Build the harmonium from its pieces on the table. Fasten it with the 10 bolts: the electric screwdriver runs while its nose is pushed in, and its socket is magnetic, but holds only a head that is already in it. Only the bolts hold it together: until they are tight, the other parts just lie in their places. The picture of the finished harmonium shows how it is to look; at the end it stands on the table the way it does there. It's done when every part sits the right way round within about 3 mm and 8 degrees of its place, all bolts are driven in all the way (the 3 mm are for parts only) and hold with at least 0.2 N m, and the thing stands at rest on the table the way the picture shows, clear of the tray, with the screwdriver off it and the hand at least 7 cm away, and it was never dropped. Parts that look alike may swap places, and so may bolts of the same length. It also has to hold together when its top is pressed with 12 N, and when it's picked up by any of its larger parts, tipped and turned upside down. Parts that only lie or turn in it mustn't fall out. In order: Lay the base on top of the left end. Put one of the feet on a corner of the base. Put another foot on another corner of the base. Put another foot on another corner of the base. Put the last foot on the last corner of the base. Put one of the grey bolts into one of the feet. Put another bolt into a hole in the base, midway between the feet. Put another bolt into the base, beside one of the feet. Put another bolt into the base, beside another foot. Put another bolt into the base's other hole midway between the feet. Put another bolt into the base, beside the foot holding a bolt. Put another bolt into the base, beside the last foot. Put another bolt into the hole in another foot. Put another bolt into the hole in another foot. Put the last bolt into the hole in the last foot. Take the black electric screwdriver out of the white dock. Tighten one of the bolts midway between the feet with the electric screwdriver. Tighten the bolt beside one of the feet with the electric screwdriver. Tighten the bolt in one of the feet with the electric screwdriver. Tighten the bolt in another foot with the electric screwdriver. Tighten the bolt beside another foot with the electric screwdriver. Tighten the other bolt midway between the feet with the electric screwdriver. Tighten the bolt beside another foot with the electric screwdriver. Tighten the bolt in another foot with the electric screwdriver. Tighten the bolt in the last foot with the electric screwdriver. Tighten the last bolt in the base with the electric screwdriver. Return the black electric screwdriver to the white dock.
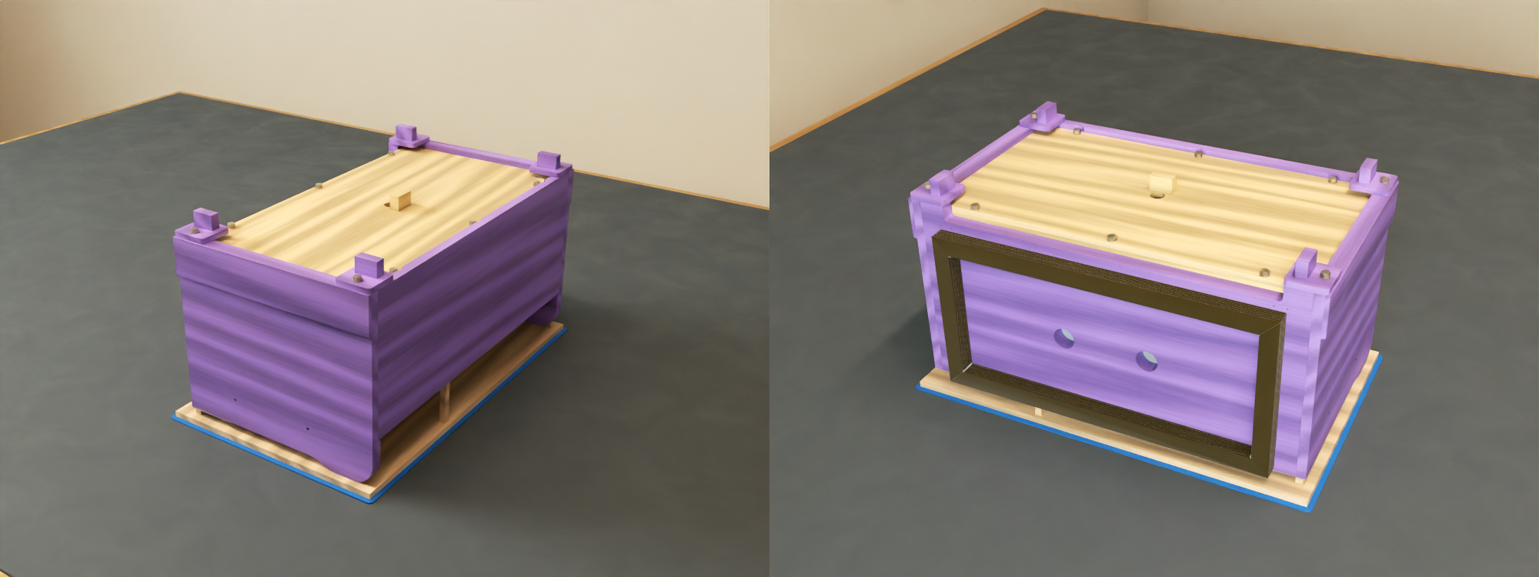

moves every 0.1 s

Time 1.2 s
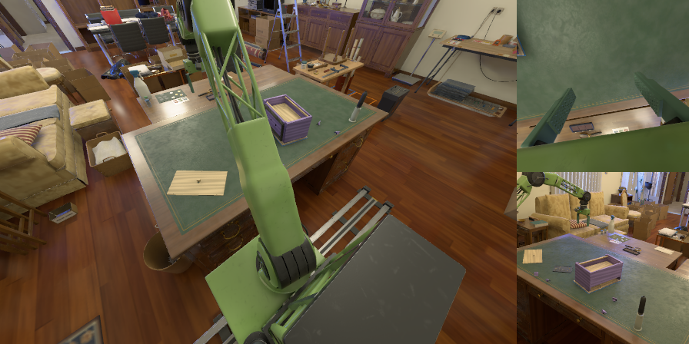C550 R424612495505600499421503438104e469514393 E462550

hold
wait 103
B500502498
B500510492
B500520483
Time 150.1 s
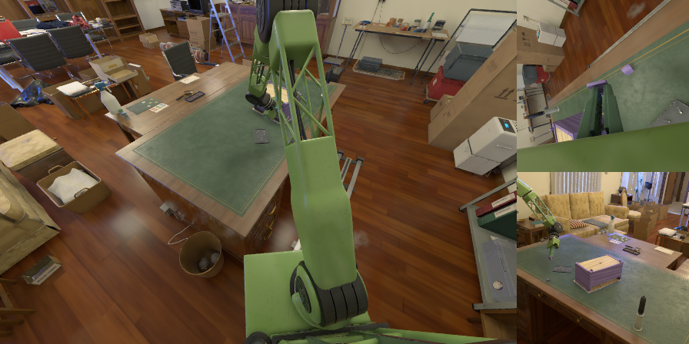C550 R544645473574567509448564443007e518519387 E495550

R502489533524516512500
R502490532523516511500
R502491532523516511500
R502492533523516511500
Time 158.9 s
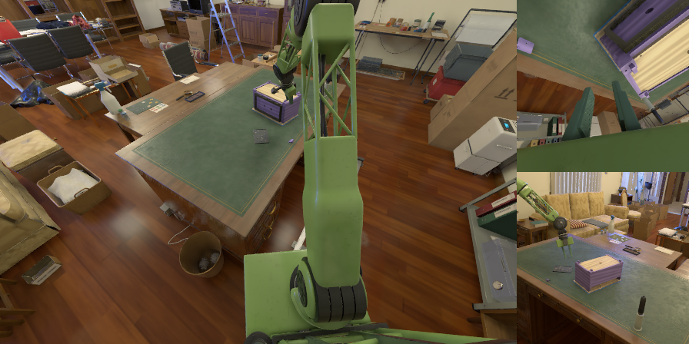C550 R552639499523593529463481591038e539516388 E495550

R506510469496515524500
R506511470496515523500
R506512471496515523500
R505514471496514523500
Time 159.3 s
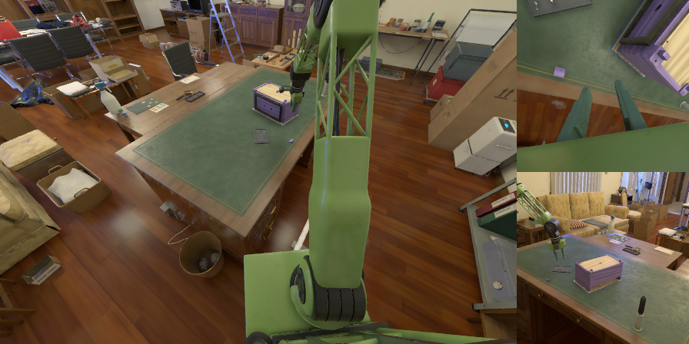C550 R554644486496598522492478597039e550511383 E495550

R506515472496514522500
R505516473496514521500
R505518474496514521500
R506521474497513522500
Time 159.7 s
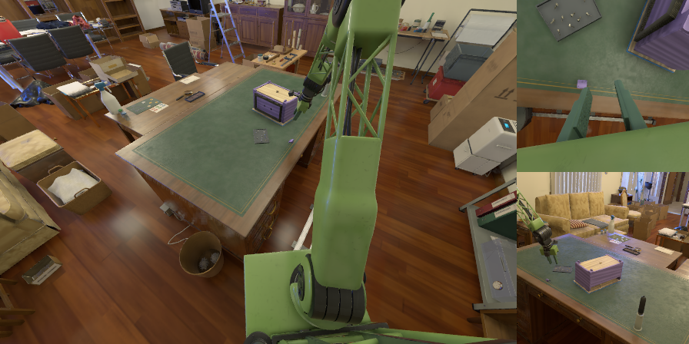C550 R555652474470593520518485597039e560510382 E495550

R506525473497513522500
R506530474496513521500
R505537476496513520500
R504539480497511516500
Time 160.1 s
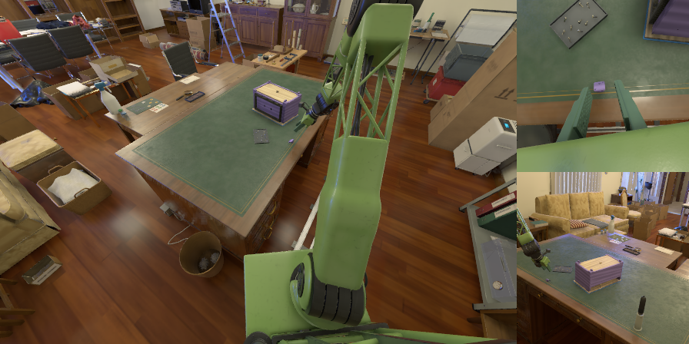C550 R556665464448582524539498592039e572516385 E495550

R502535486498507511500
R501527492499503506500
R501520497
R500512498500501501500
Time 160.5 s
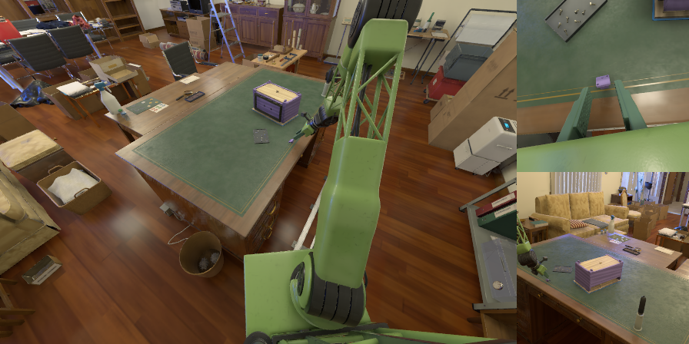C550 R557676461443578525544503590039e578524392 E495550

R500509499
R500506500
hold
hold
hold
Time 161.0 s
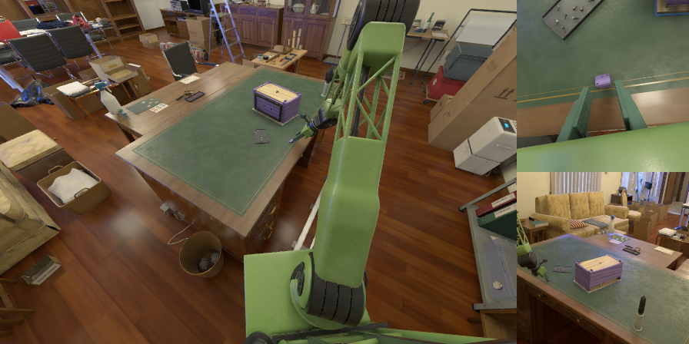C550 R557678461443578526544503590039e578525393 E495550

hold
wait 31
R499502500
R497507501
R495511502
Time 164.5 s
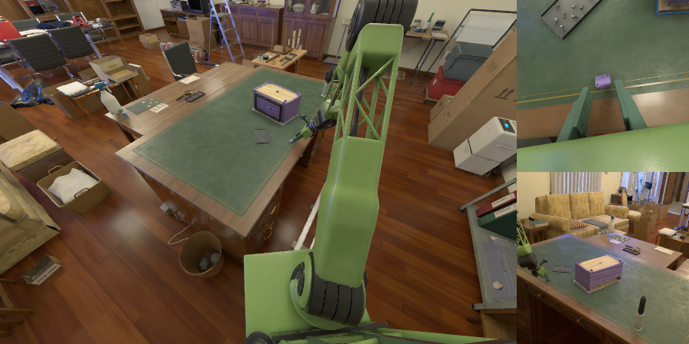C550 R556680461443578526544503590039e578526394 E495550

R494514503
R495513503500501500500
R497512502
R499508500
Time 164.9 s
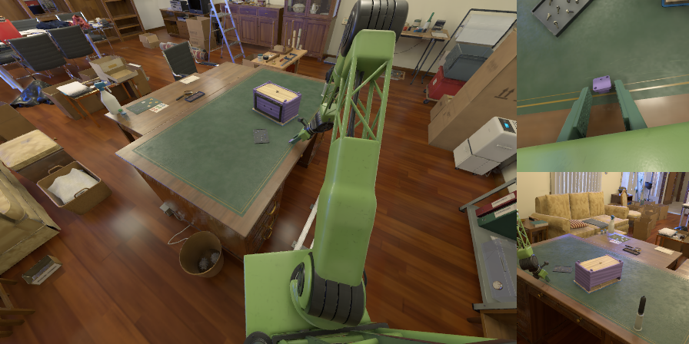C550 R554685462443578526545503589039e577530397 E495550

R500506500
R500504500
hold
hold
R501500500500500500461
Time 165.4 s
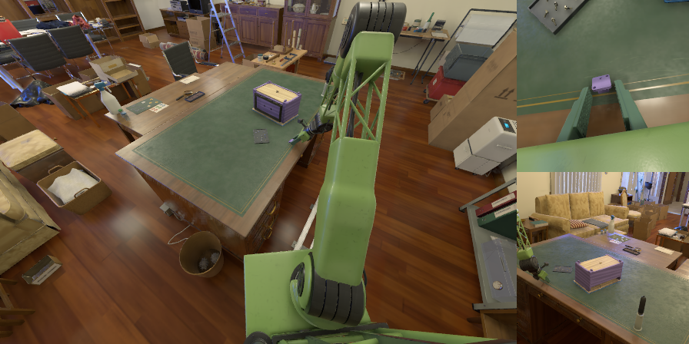C550 R554686462443578526545503589039e577532398 E495550

hold
R500500500
hold
hold
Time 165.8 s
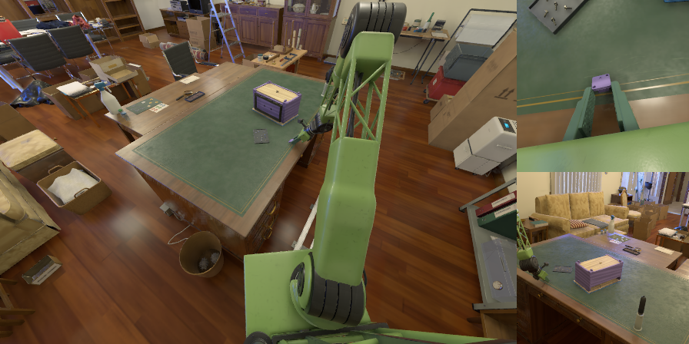C550 R554686462443578526545503589029e577532398 E495550

hold
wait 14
R500499500
R500496500
R500492500
